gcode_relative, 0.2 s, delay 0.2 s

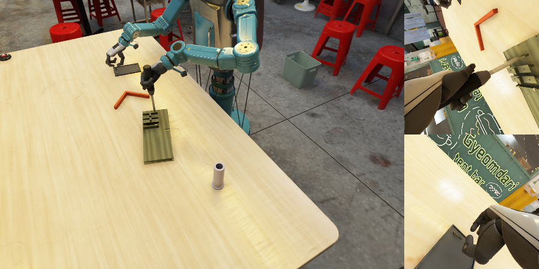R 591 -221 35, 12 -1 -99, 99 -11 12, 3, tips 17 34 107, 18 61 108, 6 43 74. L 595 288 184, 68 57 -47, -58 80 13, 0, tips 67 -96 78, 21 -32 74, 5 -29 64. Base. Camera 839 1181 833, -36 -61 -71, -87 50 1

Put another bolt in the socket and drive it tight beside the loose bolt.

T1 G91 G1 X0.0 Y0.0 Z0.0 A0.0 B0.0 C0.0 S3.1
T2 G91 G1 X0.7 Y0.9 Z-1.7
